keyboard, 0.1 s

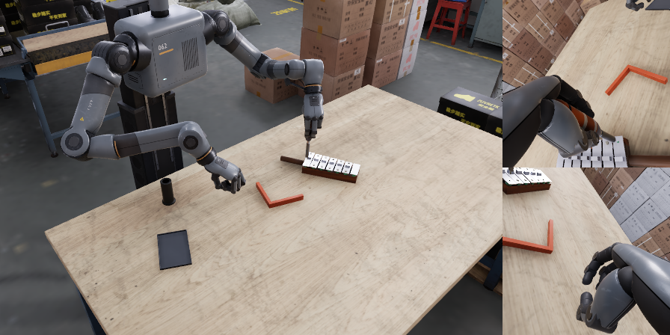R -76 859 1046, -1 100 0, 98 1 -20, 3, tips 17 33 107, 25 60 109, 6 44 75, -13 41 67. L 202 805 1315, 0 100 3, -6 -3 100, 21, tips 17 -27 123, 25 -63 125, 6 -65 125, -14 -43 56. Base. Camera 991, 0 59 81, 100 1 0

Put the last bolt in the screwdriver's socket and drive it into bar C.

R> x1 L> d1 f3 x14
